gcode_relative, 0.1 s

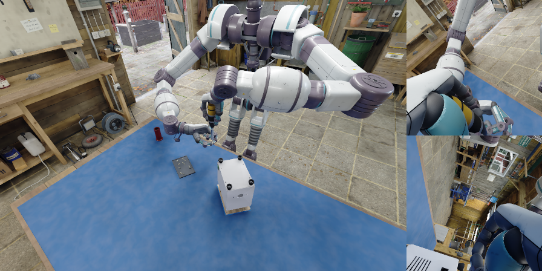R 510 68 198, 31 93 -20, -93 33 13, 0, tips 24 50 133, 28 67 135, 9 54 84. L 506 67 350, 1 -1 -100, 34 94 -1, 27, tips 22 -32 153, 34 -78 155, 9 -81 154. Base. Camera 1087 481 843, -60 -49 -64, -60 80 -5

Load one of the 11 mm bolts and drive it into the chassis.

T1 G91 G1 X0.0 Y0.0 Z0.0 A0.0 B0.0 C0.0 S0.6
T2 G91 G1 X-0.9 Y-0.5 Z-2.2 A0.0 B0.0 C0.0 S11.7
